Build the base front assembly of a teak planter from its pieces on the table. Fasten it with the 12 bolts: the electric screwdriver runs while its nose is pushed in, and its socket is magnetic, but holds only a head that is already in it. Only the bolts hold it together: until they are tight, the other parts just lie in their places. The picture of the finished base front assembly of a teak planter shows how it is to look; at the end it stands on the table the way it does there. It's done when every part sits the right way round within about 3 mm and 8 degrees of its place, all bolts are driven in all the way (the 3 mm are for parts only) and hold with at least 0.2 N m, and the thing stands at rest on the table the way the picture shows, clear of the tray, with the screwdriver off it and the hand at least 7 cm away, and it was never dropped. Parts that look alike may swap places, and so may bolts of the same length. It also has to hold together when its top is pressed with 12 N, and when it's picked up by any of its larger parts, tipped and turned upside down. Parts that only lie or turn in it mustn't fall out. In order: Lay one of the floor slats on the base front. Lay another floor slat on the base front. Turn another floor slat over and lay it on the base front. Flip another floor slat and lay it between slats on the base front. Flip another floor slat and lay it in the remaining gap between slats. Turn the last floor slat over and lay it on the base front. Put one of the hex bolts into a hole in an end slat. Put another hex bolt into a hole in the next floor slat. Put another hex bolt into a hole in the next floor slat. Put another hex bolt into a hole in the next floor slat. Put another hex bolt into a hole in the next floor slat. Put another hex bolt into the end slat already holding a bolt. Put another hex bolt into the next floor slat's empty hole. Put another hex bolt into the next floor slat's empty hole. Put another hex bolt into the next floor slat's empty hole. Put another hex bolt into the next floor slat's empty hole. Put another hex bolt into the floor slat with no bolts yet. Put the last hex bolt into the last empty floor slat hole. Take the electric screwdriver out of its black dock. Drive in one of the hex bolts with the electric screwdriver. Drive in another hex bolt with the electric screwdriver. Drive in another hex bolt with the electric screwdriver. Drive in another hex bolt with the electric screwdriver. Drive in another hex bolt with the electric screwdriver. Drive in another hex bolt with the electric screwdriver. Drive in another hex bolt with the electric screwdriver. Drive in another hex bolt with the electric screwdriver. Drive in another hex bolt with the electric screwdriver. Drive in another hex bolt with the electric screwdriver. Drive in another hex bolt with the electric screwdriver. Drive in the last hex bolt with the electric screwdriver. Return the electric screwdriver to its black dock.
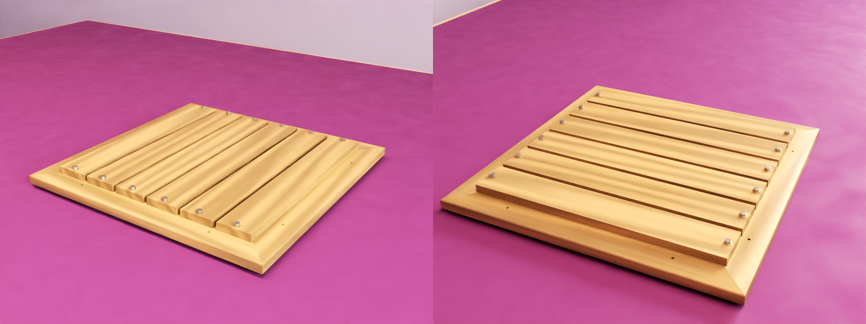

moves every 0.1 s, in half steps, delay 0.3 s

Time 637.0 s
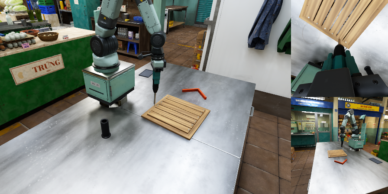C531 R518608468500600500515500401032e475480478

hold
hold
hold
hold
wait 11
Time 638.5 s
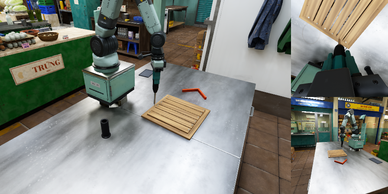C531 R518608468500600500515500401032e475480478

hold
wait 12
R498502499
R497510498
R496516499
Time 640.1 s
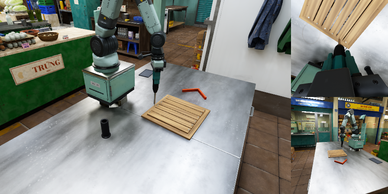C531 R518608468500600500515500401032e475480478

R497518500
R498514499
R498506499
hold
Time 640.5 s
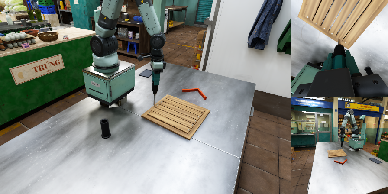C531 R517610468500600500515500401032e477481477

R500498500
hold
hold
hold
